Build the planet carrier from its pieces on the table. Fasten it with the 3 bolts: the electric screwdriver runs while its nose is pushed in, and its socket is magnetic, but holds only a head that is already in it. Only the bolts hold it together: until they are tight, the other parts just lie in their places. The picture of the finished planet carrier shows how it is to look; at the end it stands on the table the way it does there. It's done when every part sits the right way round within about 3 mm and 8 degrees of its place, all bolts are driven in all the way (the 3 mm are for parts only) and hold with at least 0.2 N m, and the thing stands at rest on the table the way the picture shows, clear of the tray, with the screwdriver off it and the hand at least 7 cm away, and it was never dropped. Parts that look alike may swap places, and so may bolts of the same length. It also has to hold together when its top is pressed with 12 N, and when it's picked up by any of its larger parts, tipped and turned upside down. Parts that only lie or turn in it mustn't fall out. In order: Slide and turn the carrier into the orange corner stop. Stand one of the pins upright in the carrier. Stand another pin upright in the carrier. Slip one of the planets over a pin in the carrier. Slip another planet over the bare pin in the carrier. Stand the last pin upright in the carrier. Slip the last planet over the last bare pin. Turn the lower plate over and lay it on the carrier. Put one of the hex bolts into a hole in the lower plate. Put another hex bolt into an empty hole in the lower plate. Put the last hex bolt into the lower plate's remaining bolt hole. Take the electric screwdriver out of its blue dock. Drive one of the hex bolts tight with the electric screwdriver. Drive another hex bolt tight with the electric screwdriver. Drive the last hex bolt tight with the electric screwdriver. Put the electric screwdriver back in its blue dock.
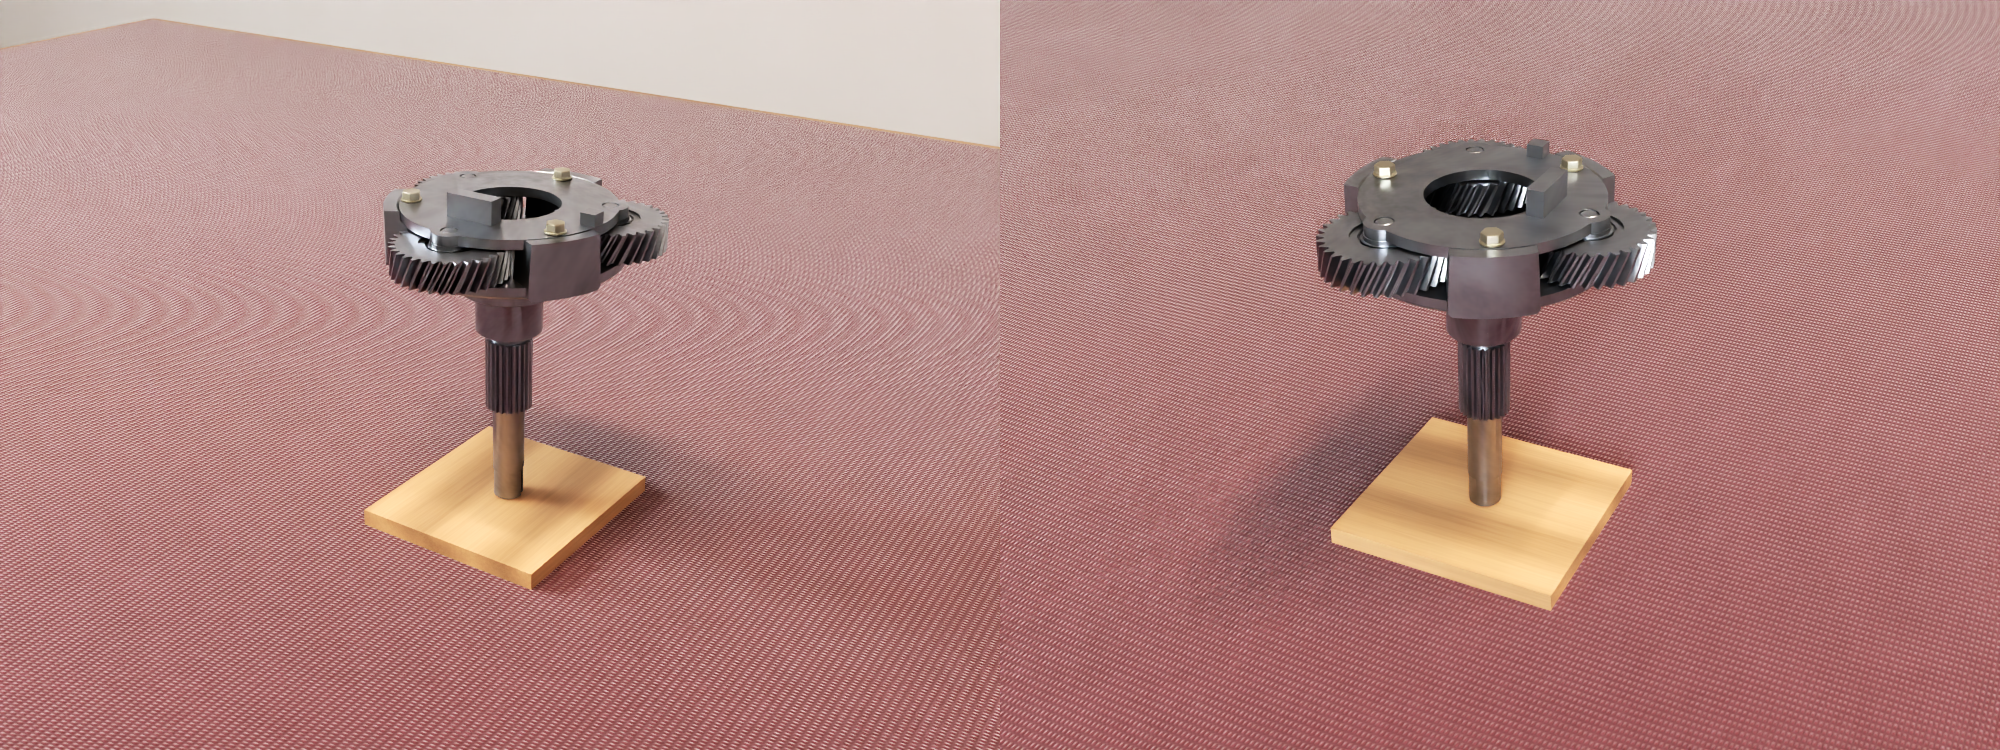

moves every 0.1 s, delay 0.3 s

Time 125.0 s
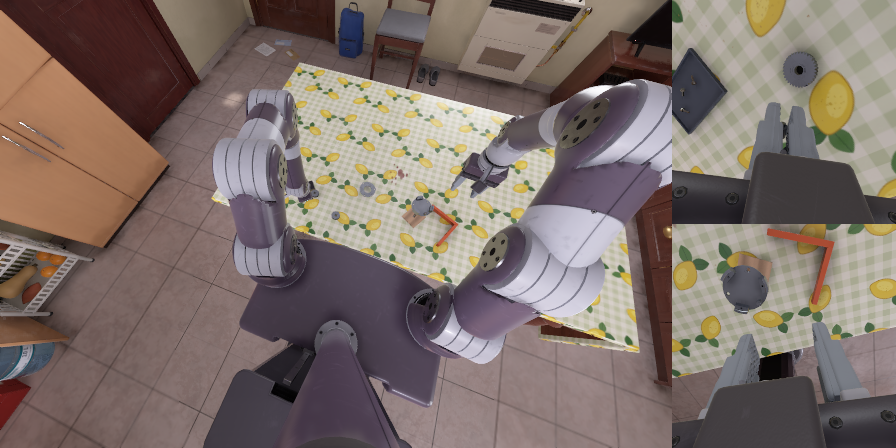C567 R599653342501600501591500458050e577547295 L477706372504587548534544417009e474586344

L557488493513511479500
L558488492511515477500
L559487490508518475500
L558487489505519474500
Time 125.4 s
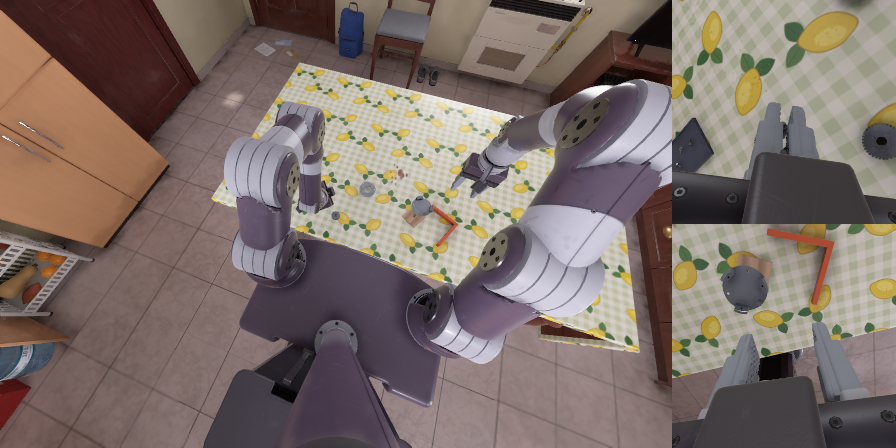C567 R599653342501600501591500458050e577547296 L501701370530571564538553424009e485591340

L557487488501521474500
L557487488498522474500
L556487487495522475500
L555487486492522476500
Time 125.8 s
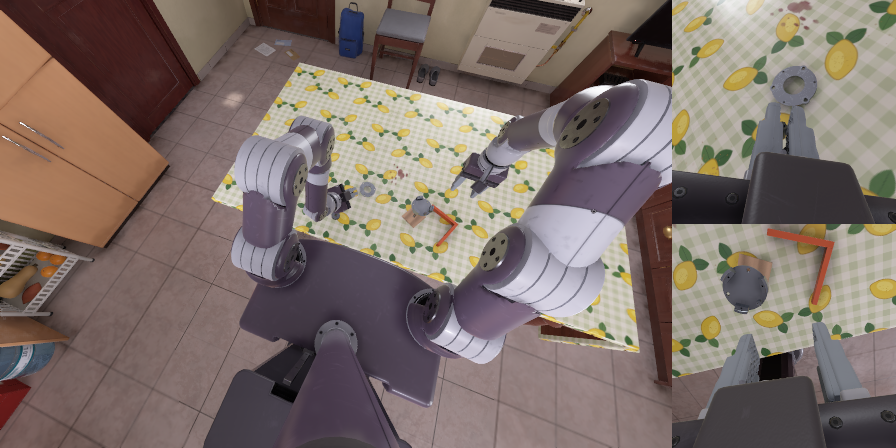C567 R599653342501600501591500458050e577547296 L526696366568548556535545418009e489599340

L554487486489522478500
L552487486488522480500
L550488486488521483500
L547489487488520486500
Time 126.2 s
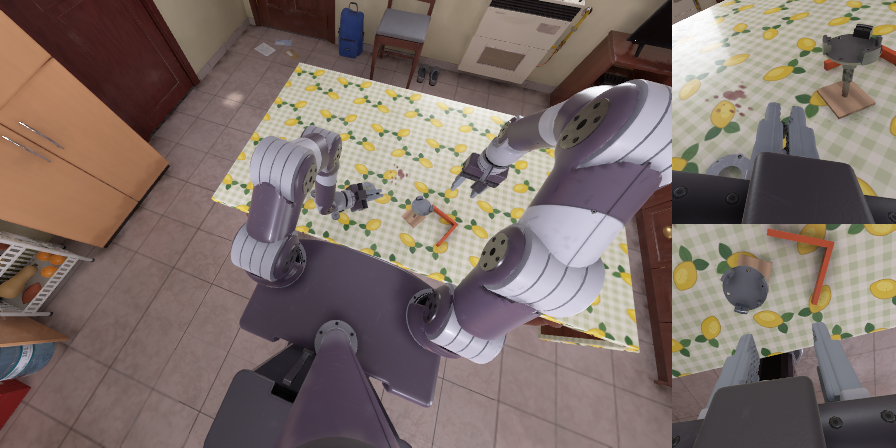C567 R599653342501600502591500458050e577547295 L551690360594523526520525405009e494608342

L543492488489517489500
L534498491491513492500
L524504494494509495500
L512508497
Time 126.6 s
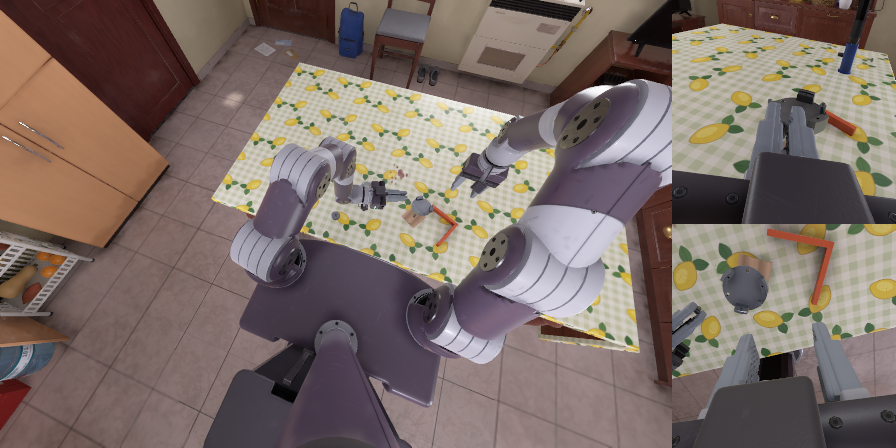C567 R599653342501600502591500458050e577547295 L572685354600503494494505400009e503618342

L503508500
L499505500
hold
hold
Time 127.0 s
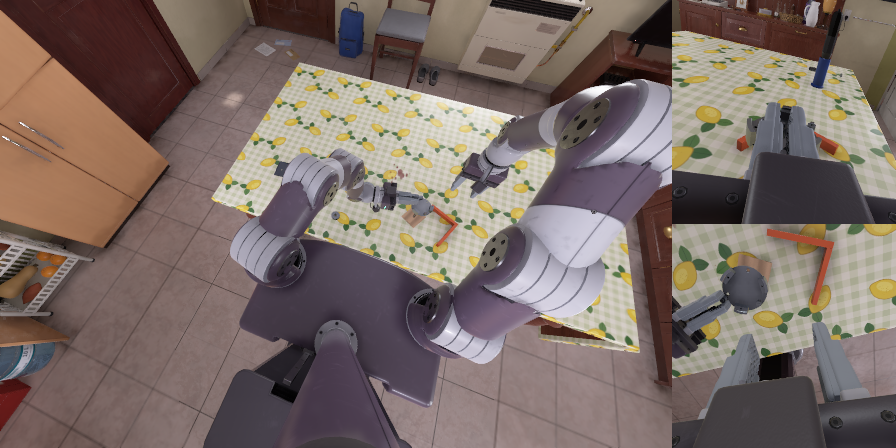C567 R599653342501600501591500458050e577547295 L578688353599498486486500401009e506625341

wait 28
L499500499
L499503499
L500506499
L500505499
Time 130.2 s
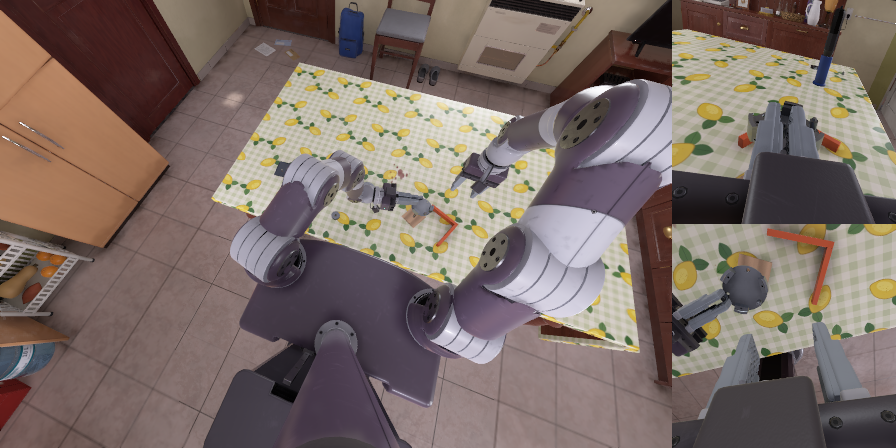C567 R599653342501600501591500458050e577547295 L578689353599498486486501401009e506626341

L499503499
L499501499
hold
hold
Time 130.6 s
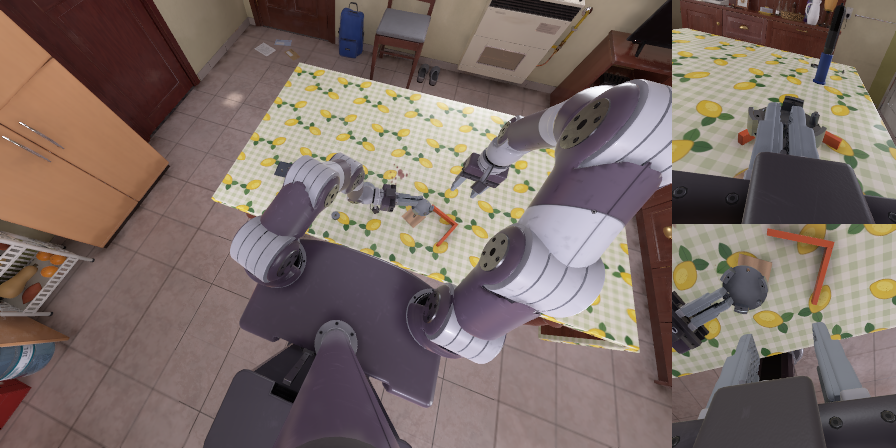C567 R599653342501600501591500458050e577547295 L578691353599498486486501401009e506628340

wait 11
L499500499
L499501499
L499501500
L499501500
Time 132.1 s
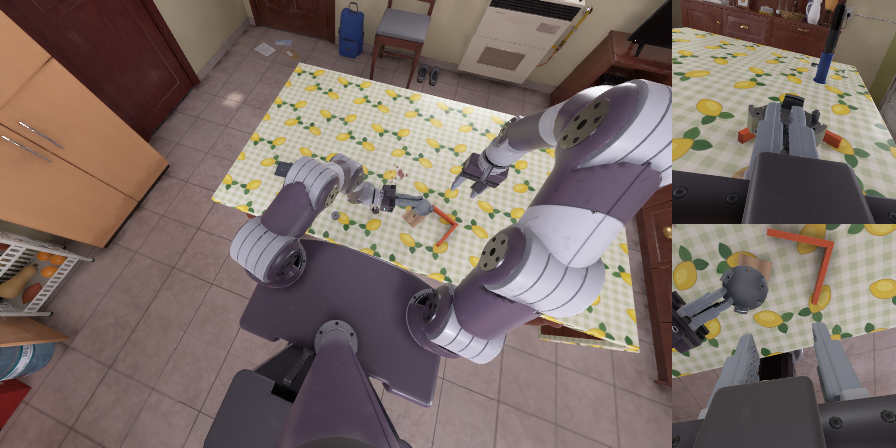C567 R599653342501600501591500458050e577547295 L578691353599498486486501401009e506629340

hold
hold
hold
hold
